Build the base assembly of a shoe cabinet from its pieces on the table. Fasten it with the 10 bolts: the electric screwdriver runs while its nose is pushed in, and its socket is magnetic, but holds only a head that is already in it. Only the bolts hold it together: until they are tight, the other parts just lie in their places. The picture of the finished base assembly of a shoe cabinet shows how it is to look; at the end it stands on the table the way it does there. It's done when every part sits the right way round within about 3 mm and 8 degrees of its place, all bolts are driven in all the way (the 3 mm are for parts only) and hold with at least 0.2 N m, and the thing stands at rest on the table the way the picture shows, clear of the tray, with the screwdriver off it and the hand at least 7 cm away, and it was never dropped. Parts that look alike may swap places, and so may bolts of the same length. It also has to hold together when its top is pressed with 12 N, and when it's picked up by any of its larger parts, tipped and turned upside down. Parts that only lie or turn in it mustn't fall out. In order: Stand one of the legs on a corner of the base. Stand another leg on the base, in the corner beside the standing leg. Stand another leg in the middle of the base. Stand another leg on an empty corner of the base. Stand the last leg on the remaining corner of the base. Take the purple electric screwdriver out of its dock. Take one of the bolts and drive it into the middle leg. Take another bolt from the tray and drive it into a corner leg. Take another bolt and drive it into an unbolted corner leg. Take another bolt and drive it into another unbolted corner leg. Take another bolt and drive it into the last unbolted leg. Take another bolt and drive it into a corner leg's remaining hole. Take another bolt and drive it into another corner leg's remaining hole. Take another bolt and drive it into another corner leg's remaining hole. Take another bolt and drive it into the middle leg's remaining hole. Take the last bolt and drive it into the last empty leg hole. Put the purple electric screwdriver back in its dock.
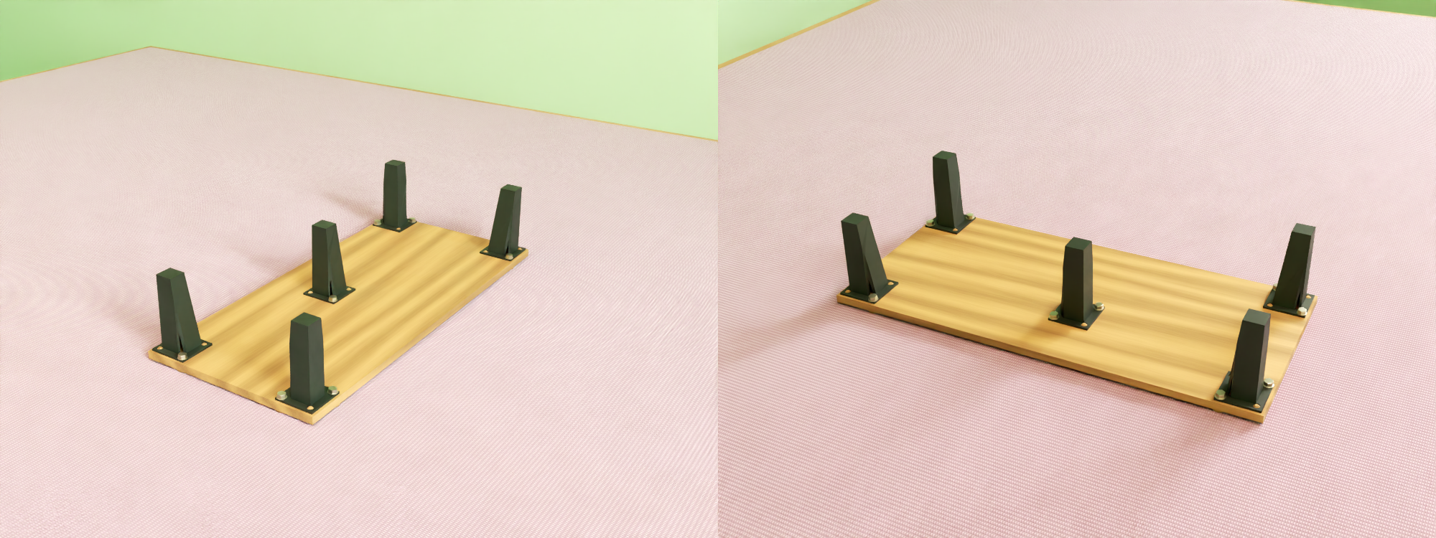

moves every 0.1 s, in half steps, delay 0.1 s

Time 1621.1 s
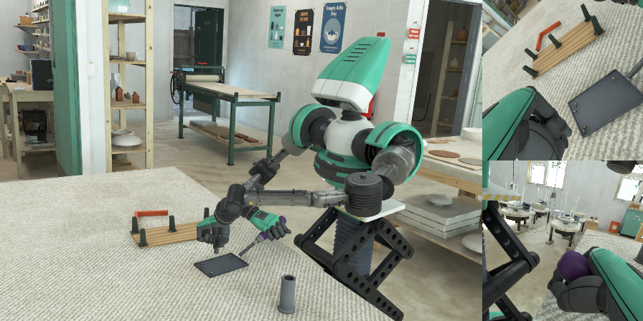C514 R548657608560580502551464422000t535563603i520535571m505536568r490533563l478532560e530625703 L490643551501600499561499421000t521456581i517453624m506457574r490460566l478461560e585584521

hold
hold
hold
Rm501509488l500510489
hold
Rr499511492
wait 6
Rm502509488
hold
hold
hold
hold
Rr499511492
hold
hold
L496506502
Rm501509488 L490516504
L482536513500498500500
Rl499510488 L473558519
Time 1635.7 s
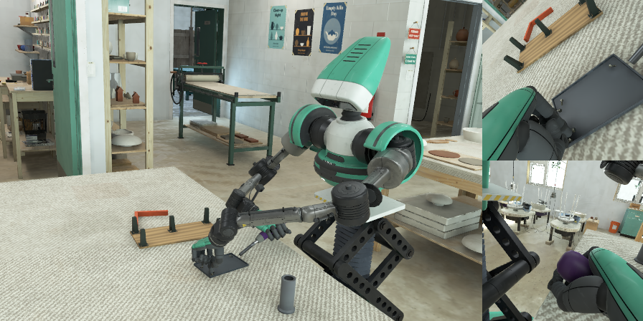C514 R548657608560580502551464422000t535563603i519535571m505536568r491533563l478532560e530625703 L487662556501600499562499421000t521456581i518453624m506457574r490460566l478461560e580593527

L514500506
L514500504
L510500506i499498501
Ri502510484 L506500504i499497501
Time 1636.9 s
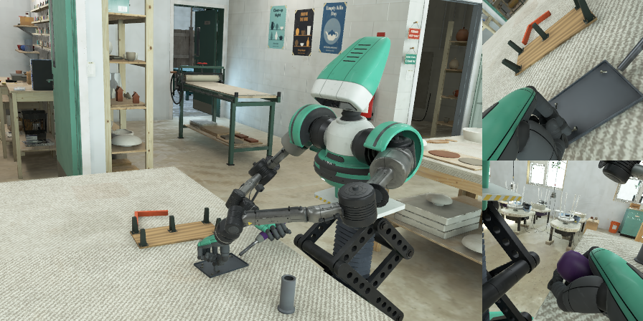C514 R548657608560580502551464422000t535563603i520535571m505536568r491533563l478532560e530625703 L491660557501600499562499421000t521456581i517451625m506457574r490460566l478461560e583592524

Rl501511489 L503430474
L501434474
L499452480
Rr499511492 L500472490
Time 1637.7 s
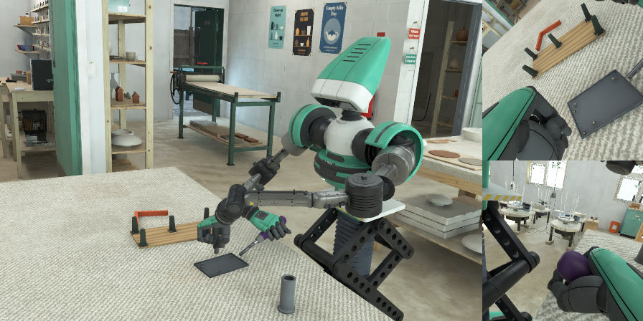C514 R548657608560580502551464422000t535563603i520535571m506536568r491533563l478532560e530625703 L491644551501600499562499421000t521456581i517452625m506457574r490460566l478461560e585585521

hold
hold
Rl500510489
hold
hold
Rm500509489
hold
hold
hold
hold
hold
hold
Rm501509489
hold
hold
hold
hold
Rl500511490
hold
hold
hold
Rl499510489
hold
hold
hold
hold
Rr498511492
hold
hold
hold
hold
Rm502509488
hold
hold
hold
Rr499512492
hold
hold
Rl500510489
hold
Rm501509488
hold
hold
hold
hold
hold
Rr499511492
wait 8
Rm500509489
hold
hold
hold
hold
hold
hold
Rm501509489
hold
hold
hold
Ri502510483l500510488
hold
hold
hold
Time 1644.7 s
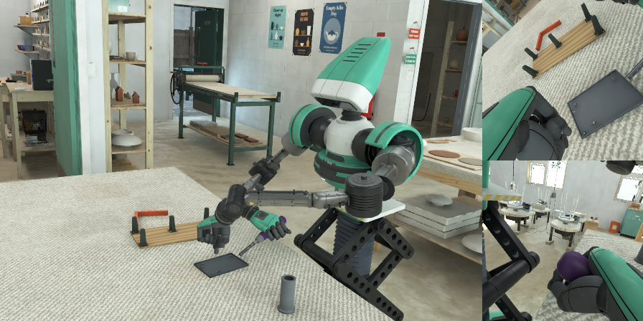C514 R548657608560580502551464422000t536563603i520535571m506536568r491533563l478532559e530625703 L491644551501600499562499421000t521456581i517452625m506457574r490460566l478461560e585585521

hold
hold
Rl500511489
Rm502509489
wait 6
Rm501509488
hold
Ri502510484r499512493
hold
hold
hold
hold
Rl500511490
Rm500509489
Rr499511492
Rl499510489
hold
hold
hold
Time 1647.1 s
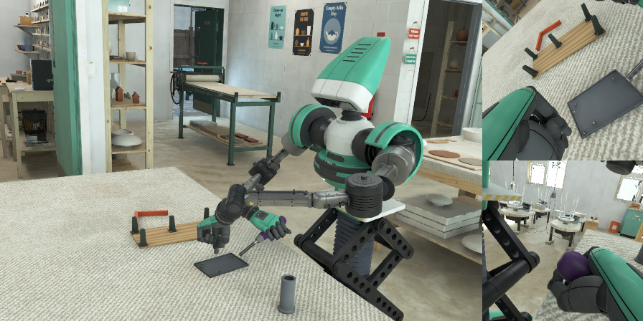C514 R548657608560580502551464422000t535563603i519535571m505536568r491533563l478532560e530625703 L491644551501600499562499421000t521456581i517452625m506457574r490460566l478461560e585585521

hold
hold
hold
Rm501509488
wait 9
Ri501510483
hold
hold
Rm502509488
hold
Rr498511491l500510488
hold
hold
Ri502510484
Rm501509489
Rr499512492
R498494494500502500500
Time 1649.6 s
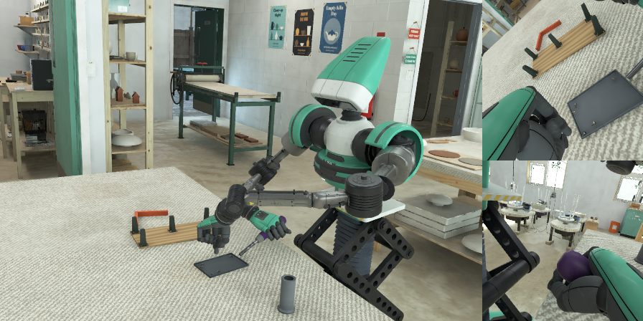C514 R548657608560580502551464422000t535563603i520535571m506536568r490532562l478531559e530625703 L491644551501600499562499421000t521456581i517452625m506457574r490460566l478461560e585585521

R493490484500504496500
R485482464502506490500l500511489
R476474447501510484500
R470466433501514480500
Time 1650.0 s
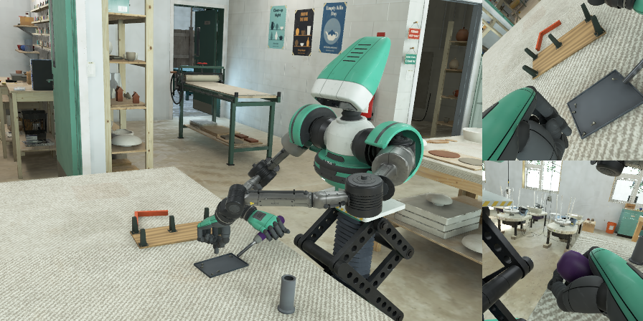C514 R546655603565576501546462420000t535563603i520535571m506536568r491532562l478532559e530626700 L491643551501600499562499421000t521456581i517452625m506457574r490460566l478461560e585585521

R470462429501514478500
R470462427499514478500
R470464429499516478500
R472472437497514480500r499512493
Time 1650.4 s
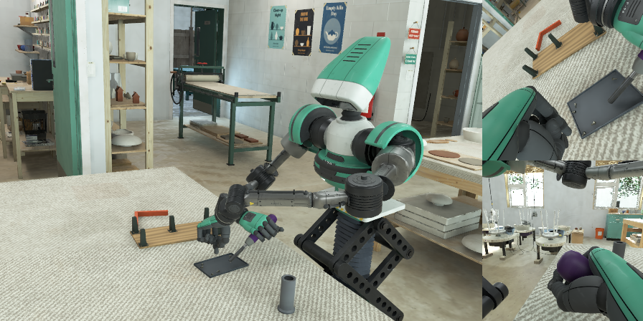C514 R539646586578562493529455416000t535563603i520535571m506536568r491532562l478532559e528628684 L491644551501600499562499421000t521456581i517452625m506457574r490460566l478461560e585585521

R476482447498512486500
R483498465498508492500
R487508480l499511490
R492512492
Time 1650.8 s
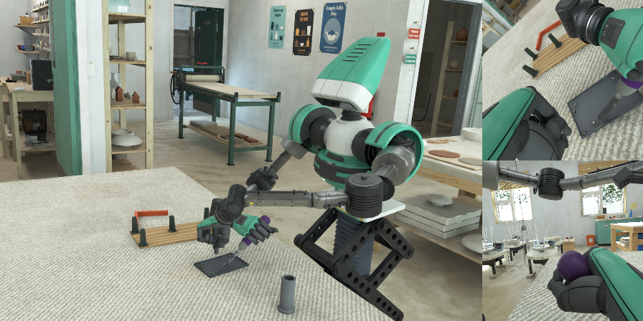C514 R535645578583555488520452415000t535563603i520535571m506536568r491533563l478532560e528629676 L491644551501600499562499421000t521456581i517452625m506457574r490460566l478461560e585585521

R494510498
R496506500
Rr499511492l500510489
Rm500509489
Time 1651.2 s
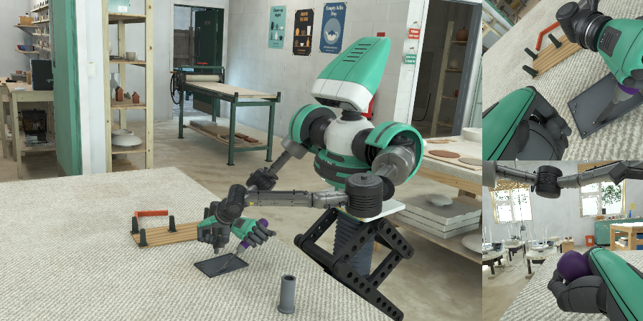C514 R534647578582556488520452415000t535563603i520535571m506536568r491533563l478532560e528629675 L491644551501600499562499421000t521456581i517452625m506457574r490460566l478461560e585585521

hold
hold
hold
hold
hold
Rm501509489
hold
hold
hold
hold
hold
Rr498511492
hold
hold
hold
Rl499510489
hold
Rr499511492
hold
Rm502509488l500510489
hold
hold
Rr499511492
hold
hold
hold
hold
hold
hold
Rm501509489
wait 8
Rl500510489
hold
hold
Rr500512492
hold
hold
hold
Rm500509488
Rr498511492
hold
hold
Rl501511489
hold
Rm501509489
hold
hold
Rl500510489
Rl499510489
hold
R500498498
R500498496500502500500
R498496494500504500500
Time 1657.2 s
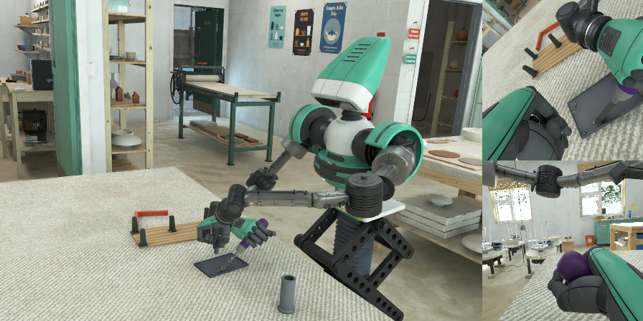C514 R534647577582556488520452415000t535563603i520535571m505536568r491533563l478532560e528629675 L491644551501600499562499421000t521456581i517452625m506457574r490460566l478461560e585585521

R498494496
R496494498
R496496498
R496496496
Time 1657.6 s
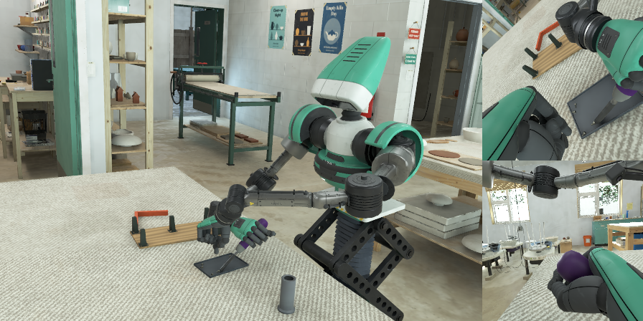C514 R534646577582555487519452414000t535563603i520535571m505536568r491533563l478532560e528629675 L491644551501600499562499421000t521456581i517452625m506457574r490460566l478461560e585585521

R496496496
R496498496
R494502496m502509489
hold
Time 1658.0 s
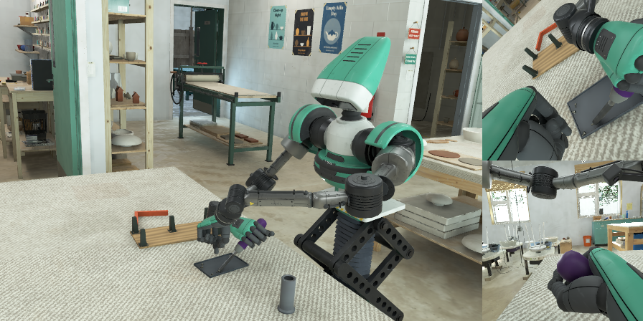C514 R533646576582555487518452414000t535563603i520535571m505536568r491533563l478532560e527629674 L491644551501600499562499421000t521456581i517452625m506457574r490460566l478461560e585585521

R496502498
R496504498
R494504494
R490504490
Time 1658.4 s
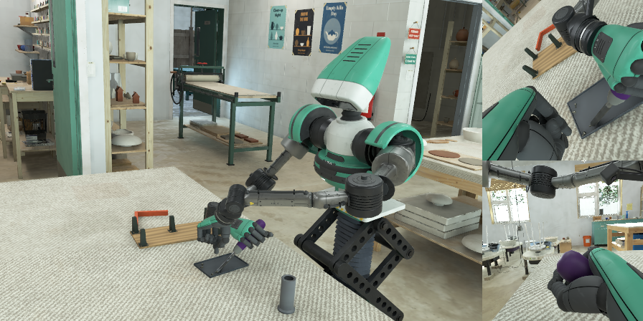C514 R532647575582556486519452415000t535563603i520535571m506536568r491533563l478532560e527628673 L491644551501600499562499421000t521456581i517452625m506457574r490460566l478461560e585585521

R482502487m501509489
R482506489500500502500r499512493
R490512496498500506500
R500518502494500508500
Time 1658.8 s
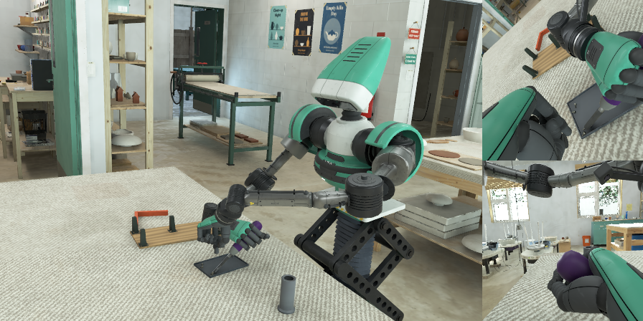C514 R529648573581557486520451415000t535563603i520535571m506536568r491533563l478532560e526627669 L491644551501600499562499421000t521456581i517452625m506457574r490460566l478461560e585585521

R506520506492500508500
R506518504494500508500
R504516502496500508500
R500512498498500504500
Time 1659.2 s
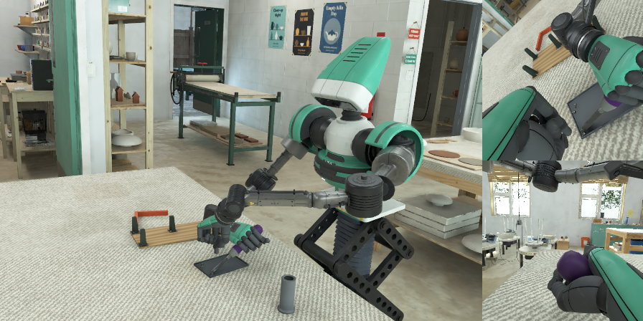C514 R529652573576563483524449418000t535563603i520535571m506536568r491533563l478532560e527628671 L491644551501600499562499421000t521456581i517452625m506457574r490460566l478461560e585585521

Rr499511492
hold
R498500498
hold
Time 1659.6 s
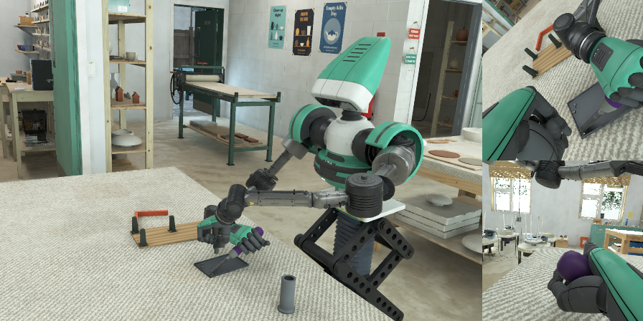C514 R529653573574565482525448418000t535563603i520535571m506536568r491533563l478532560e527628670 L491643551501600499562499421000t521456581i517452625m506457574r490460566l478461560e585585521

hold
L500500500
hold
hold
Rm500509488
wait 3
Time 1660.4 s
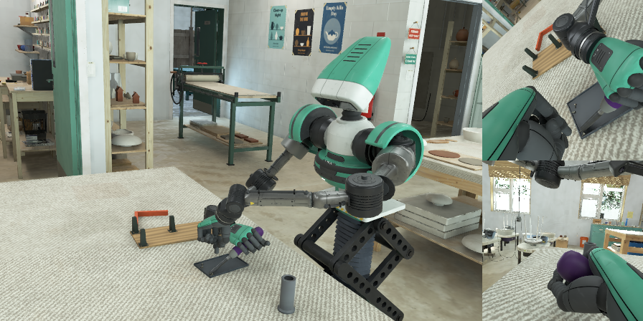C514 R529653573574565482525448418000t535563603i520535571m505536568r491533563l478532560e527628670 L491643551501600499562499421000t521456581i517452625m506457574r490460566l478461560e585585521

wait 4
Rm501509489
R498500502504496502500
R496504510514488510500e478482493
R496504512518484513500
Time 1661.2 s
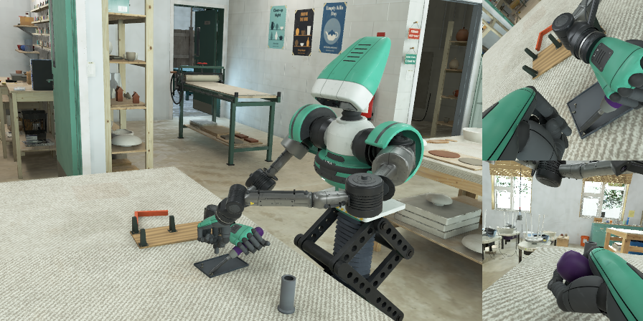C514 R529654573573567484528450418000t535563603i520535571m505536568r491533563l478532560e527628671 L491644551501600499562499421000t521456581i517452625m506457574r490460566l478461560e585585521

R498502508512490508500
R502498502500500500500
R506496494488510490500
R506494488477516483500
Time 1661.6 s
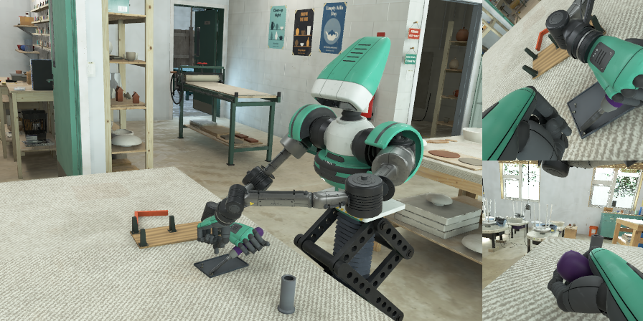C514 R529654574572569489531454417000t535563603i520535571m505536568r491533563l478532560e525626670 L491644551501600499562499421000t521456581i517452625m506457574r490460566l478461560e585585520

R506492486473520481500
R504494488477518483500
R502496494488510490500
R500500500500500498500
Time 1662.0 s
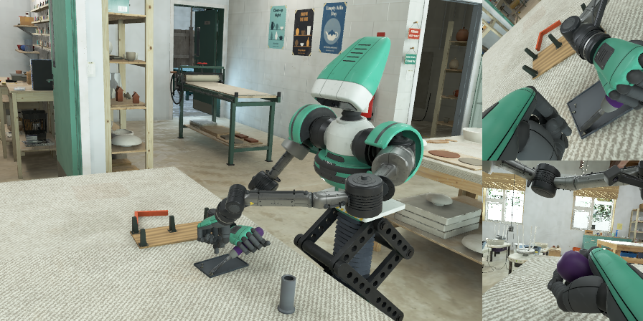C514 R529653571576558471517439423000t535563603i520535571m505536568r491533563l478532560e530630672 L491644551501600499562499421000t521456581i517452625m506457574r490460566l478461560e585585520

R498504506514490508500
R498504510520486511500m502509488
R502502512514490508500
R512498512504496504500r498511492
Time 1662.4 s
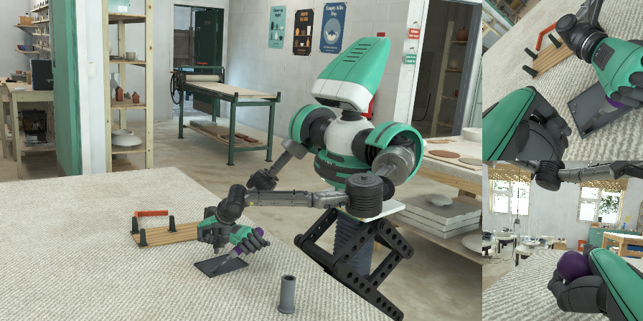C514 R529654573574565481526447419000t535563603i520535571m506536568r491533563l478532560e527628671 L491644551501600499562499421000t521456581i517452625m506457574r490460566l478461560e585585520

R527494517496500508500e503506534
R533492521492500514500
R531488519490500514500
R522490513492500510500
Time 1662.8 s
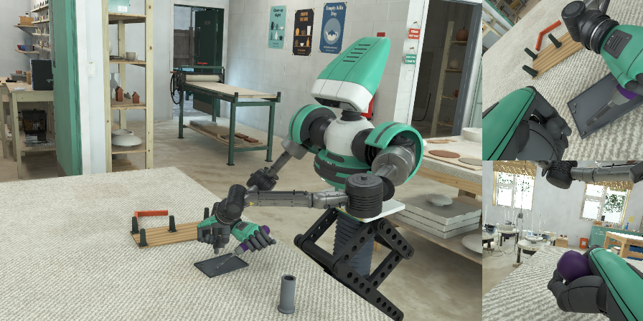C514 R534653577569569479529447421000t535563603i520535571m506536568r490533563l478532560e528630677 L491644551501600499562499421000t521456581i517452625m506457574r490460566l478461560e585585520

R512494506
Rm501509489
Rr499511492
hold
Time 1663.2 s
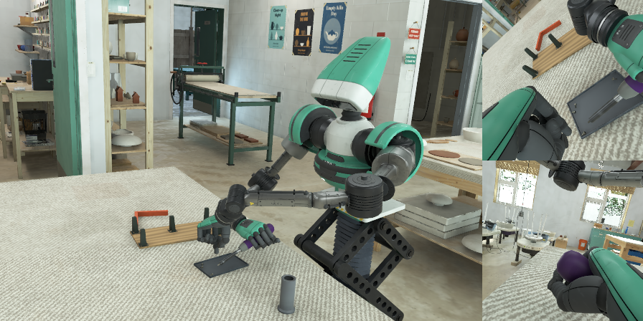C514 R536652577567570477531446422000t535563603i520535571m506536568r491533563l478532560e530630681 L491644551501600499562499421000t521456581i517452625m506457574r490460566l478461560e585585520

hold
hold
hold
hold
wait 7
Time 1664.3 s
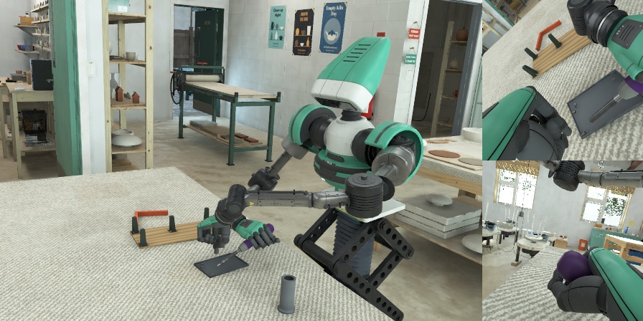C514 R536652577567570477531446422000t535563603i520535571m505536568r491533563l478532560e530630681 L491644551501600499562499421000t521456581i517452625m506457574r490460566l478461560e585585520

hold
Ri502510484m500509489
hold
hold
hold
hold
Rr499512492
hold
hold
Rm501509489
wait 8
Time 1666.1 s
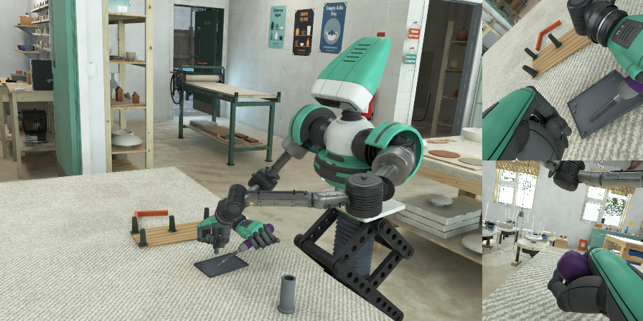C514 R536652577567570477531446422000t535563603i520535571m505536568r491533563l478532560e530630681 L491644551501600499562499421000t521456581i517452625m506457574r490460566l478461560e585585520

hold
hold
hold
Rm502509489
hold
hold
hold
hold
hold
hold
Rm501509488
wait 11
Rm500509489
hold
hold
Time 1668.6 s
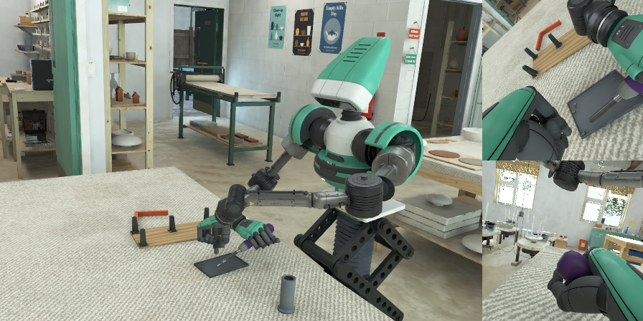C514 R536652577567570477531446422000t535563603i520535571m505536568r491533563l478532560e530630681 L491644551501600499562499421000t521456581i517452625m506457574r490460566l478461560e585585520

hold
hold
hold
hold
Rm501509489
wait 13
Rm502509489
hold
hold
hold
hold
hold
hold
hold
Rm501509488
hold
